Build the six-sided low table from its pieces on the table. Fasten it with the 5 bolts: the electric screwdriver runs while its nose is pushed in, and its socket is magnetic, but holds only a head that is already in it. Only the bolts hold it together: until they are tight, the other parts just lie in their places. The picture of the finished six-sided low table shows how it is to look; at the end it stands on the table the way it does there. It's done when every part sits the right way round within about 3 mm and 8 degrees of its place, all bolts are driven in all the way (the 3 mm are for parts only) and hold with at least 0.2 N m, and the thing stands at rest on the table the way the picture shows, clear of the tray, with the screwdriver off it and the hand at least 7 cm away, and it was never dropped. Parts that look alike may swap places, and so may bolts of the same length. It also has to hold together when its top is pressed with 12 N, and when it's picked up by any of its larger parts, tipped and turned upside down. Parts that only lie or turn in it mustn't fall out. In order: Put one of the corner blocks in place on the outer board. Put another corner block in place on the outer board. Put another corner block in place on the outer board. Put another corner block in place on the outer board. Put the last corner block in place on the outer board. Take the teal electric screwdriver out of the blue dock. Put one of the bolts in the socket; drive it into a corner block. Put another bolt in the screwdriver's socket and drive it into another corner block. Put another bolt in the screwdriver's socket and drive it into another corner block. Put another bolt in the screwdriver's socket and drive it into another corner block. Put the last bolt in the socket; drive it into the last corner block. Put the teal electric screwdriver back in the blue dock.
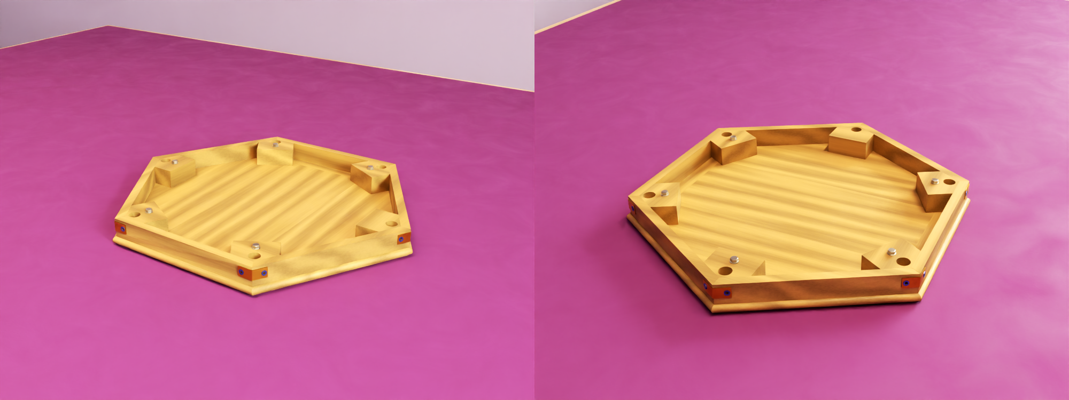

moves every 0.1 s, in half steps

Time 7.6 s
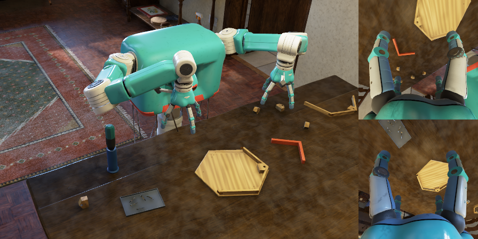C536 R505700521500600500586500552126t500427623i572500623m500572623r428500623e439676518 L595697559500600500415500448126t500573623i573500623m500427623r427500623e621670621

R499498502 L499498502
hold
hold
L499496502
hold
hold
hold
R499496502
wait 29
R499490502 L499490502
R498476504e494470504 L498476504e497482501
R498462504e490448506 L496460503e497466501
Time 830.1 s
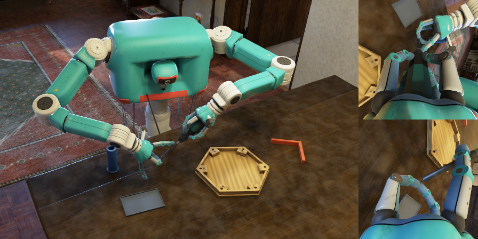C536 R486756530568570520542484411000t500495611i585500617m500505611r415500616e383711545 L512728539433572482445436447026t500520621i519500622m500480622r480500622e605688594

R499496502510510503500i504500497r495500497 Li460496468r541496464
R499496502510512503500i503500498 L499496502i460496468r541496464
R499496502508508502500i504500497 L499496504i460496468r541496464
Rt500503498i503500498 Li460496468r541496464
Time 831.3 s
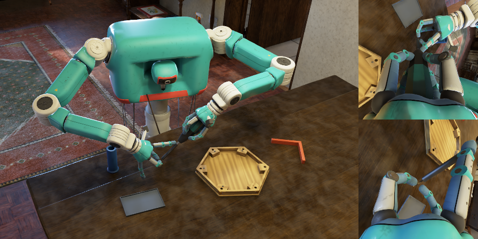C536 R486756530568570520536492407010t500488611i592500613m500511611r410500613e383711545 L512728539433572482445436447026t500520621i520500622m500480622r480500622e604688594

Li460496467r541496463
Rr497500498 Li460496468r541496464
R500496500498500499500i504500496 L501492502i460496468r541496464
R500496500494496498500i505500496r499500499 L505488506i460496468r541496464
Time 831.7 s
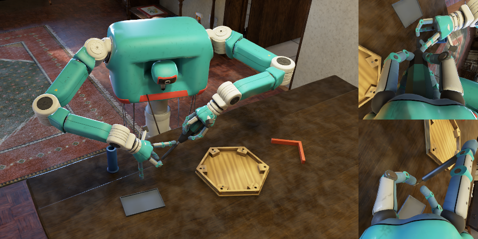C536 R486756530568570520536491407016t500485611i593500612m500515611r404500609e382711546 L512728539433572482445436447026t500520622i520500622m500480622r480500622e604688594

R500496500492492500500i505500495 L513482506i460496468r541496464
R500496500490488499500 L521474506i460496468r541496464
R502498501490490497500i504500496 L529466508i460496467r541496463e518478518
Ri503500497 L536458511i460496467r541496463
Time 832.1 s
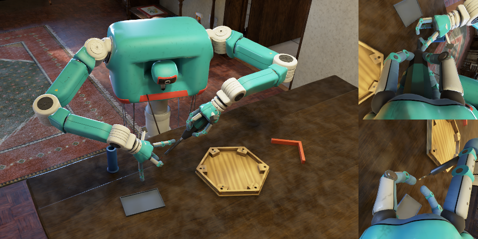C536 R486756529568570520542485411016t500485611i595500610m500515611r404500609e383711545 L517723540433572482445436447026t500520622i520500622m500480622r480500622e607685597

R482496499 L542452512i460496467r541496464
R457496490i502500498 L545452515501502498500i460496467r541496464
R435484481500506506500 L558460502499510489500i460496467r541496464
R423466477502516515500 L575476480497524474500i460496467r541496464
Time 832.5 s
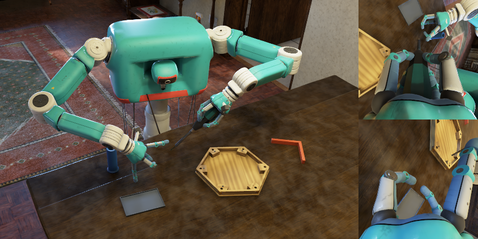C536 R478755527567572519541485410016t500485611i595500610m500515611r404500609e377708548 L528715542435575484441438449026t500520622i520500622m500480622r480500622e612680602

R425448480503524524500 L586490463496532465500i460496467r541496464
R429434486506532531500 L586500456497536462500i460496467r541496464
R432428489506536535500 L586506456495538459500i460496467r541496464
R436424485506536537500 L585508458495540459500i460496467r541496464
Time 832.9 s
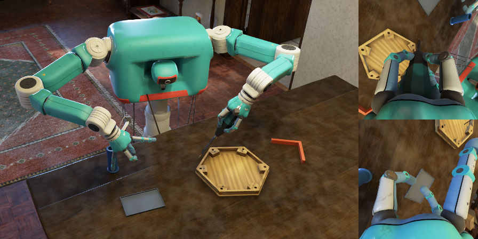C536 R462743523553584508522495403016t500485611i595500610m500515611r404500609e368692550 L547715533455589496415456470026t500520622i520500622m500480622r480500622e608675597

R438422484506536535500 L585508458495538459500i460496467r541496464
R440422484506538535500 L584506456494538457500i460496467r541496464
R442422485506536537500e502434499 L579508457494538457500i460496467r541496464
R442424485504536537500 L579510458495536459500i460496467r541496464
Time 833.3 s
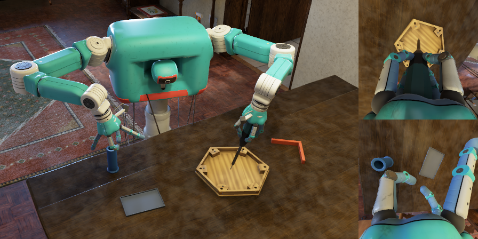C536 R449729519532595501497502400016t500485611i595500610m500515611r404500609e367677550 L564718524480598501402480494026t500520622i520500622m500480622r480500622e600671590

R444430486504534535500 L564520467495528467500i460496467m500542462r541496464
R449440489506530531500 L544536479498518479500i460496467r541496464
R459446490503526524500 L524536488498510487500i460496467r541496464
R469458493503520520500 L509534498i460496467m500542463r541496464
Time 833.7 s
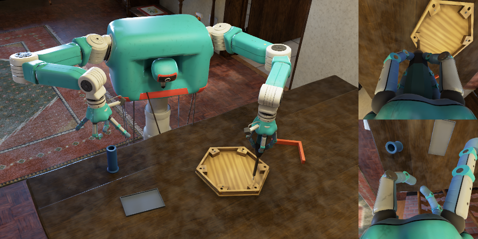C536 R437714516508600499472501404016t500485611i595500610m500515611r404500609e369668549 L576724518501600501401501513026t500520622i520500622m500480622r480500622e597672587

R480474498502512513500 L501522502t500472482i460496467r541496464
R492488500 L499506502i460496467r541496464
R498496501499502502500 Li460496467r541496464
Li460496467r541496464
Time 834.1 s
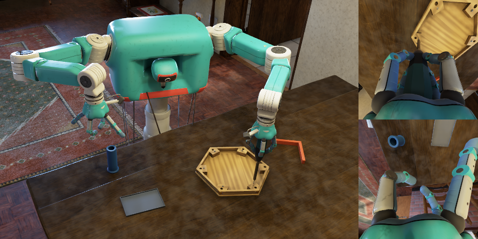C536 R433710515501600500465500407016t500485611i595500610m500515611r404500609e370667549 L577729518502600500401502514026t500520622i520500622m500480622r480500622e597673587

Li460496467r541496464
Li460496467r541496464
Li460496467r541496464
Li460496467r541496464
Li460496467r541496464
Li460496467r541496464
Li460496467r541496464
Li460496467r541496464
Li460496467r541496464
Li460496467r541496464
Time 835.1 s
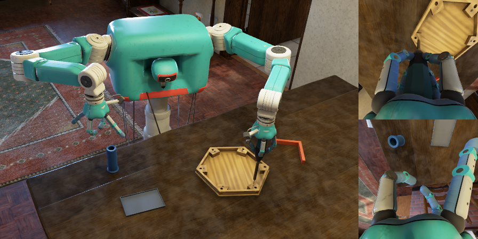C536 R433710515500600500464500407016t500485611i595500610m500515611r404500609e370667549 L577729518502600500401502514026t500520622i520500622m500480622r480500622e597673587

Li460496467r541496464
Li460496467r541496464
Li460496467r541496464
Li460496467r541496464
Li460496467r541496464
Li460496467r541496464
Li460496467r541496464
Li460496467r541496464
Li460496467r541496464
Li460496467r541496464
Li460496467r541496464
Li460496467r541496464
Li460496467r541496464
Li460496467r541496464
Li460496467r541496464
Li460496467r541496464
Li460496467r541496464
Li460496467r541496464
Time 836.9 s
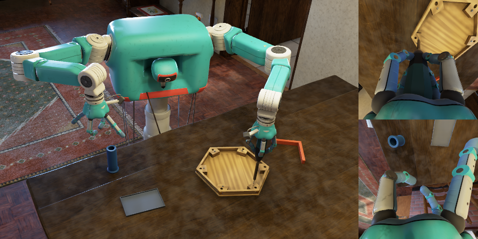C536 R433710515500600500464500407016t500485611i595500610m500515611r404500609e370667549 L577729518502600500401502514026t500520622i520500622m500480622r480500622e597673587

Li460496467r541496464
Li460496467r541496464
Li460496466r541496464
Li460496466r541496464
Li460496467r541496465
Li460496467r541496465
Li460496466r541496464
Li460496466r541496464
Li460496466r541496464
Li460496467r541496465
Li460496467r541496465
Li460496466r541496464
Li460496466r541496464
Li460496466r541496464
Li460496467r541496465
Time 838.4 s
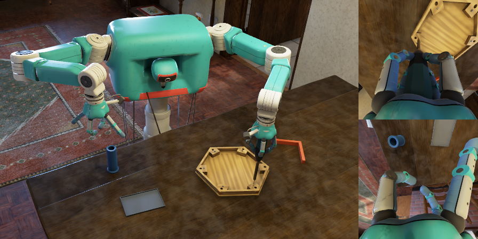C536 R433710515500600500464500407016t500485611i595500610m500515611r404500609e370667549 L577729518502600500401502514026t500520622i520500622m500480622r480500622e597673587

Li460496467r541496465
Li460496466r541496464
Li460496466r541496464
Li460496466r541496464
Li460496467r541496465
Li460496467r541496465
Li460496467r541496465
Lt500472481i460496466r541496464
Li460496466r541496464
Li460496467r541496465
Li460496467r541496465
Li460496467r541496465
Li460496467r541496465
Li460496467r541496465
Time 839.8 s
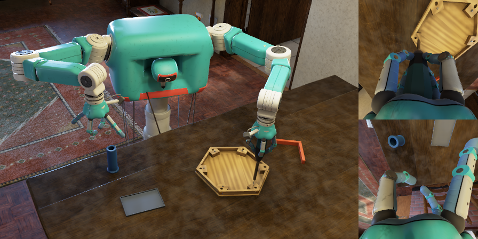C536 R433710515500600500464500407016t500485611i595500610m500515611r404500609e370667549 L577729518502600500401502514026t500520622i520500622m500480622r480500622e597673587

Li460496467r541496465
Li460496467r541496465
Li460496467r541497465
Li460496467r541497465
Li460496467r541497465
Li460496467r541497465
Li460496467m501542464r541497465
Li460496467m501542464r541497465
Li460496467m501542464r541497465
Li460496467m501542464r541497465
Li460496467m501542464r541497465
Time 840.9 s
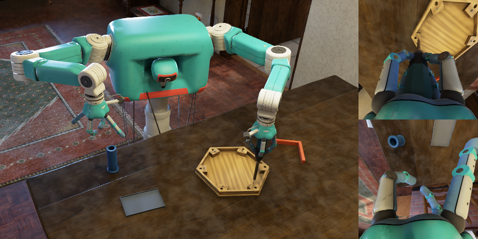C536 R433710515500600500464500407016t500485611i595500610m500515611r404500609e370667549 L577729518502600500401502514026t500520622i520500622m500480622r480500622e597673587

Li460496467m501542464r541497465
Li460496467m501542464r541497465
Li460496467m501542464r541497465
Li460496467m501542464r541497465
Li460496467m501542464r541497465
Li460496467m501542464r541497465
Li460496467m501542464r541497465
Li460496467m501542464r541497465
Li460496467m501542464r541497465
Li460496467m501542464r541497465
Li460496467m501542464r541497465
Li460496467m501542464r541497465
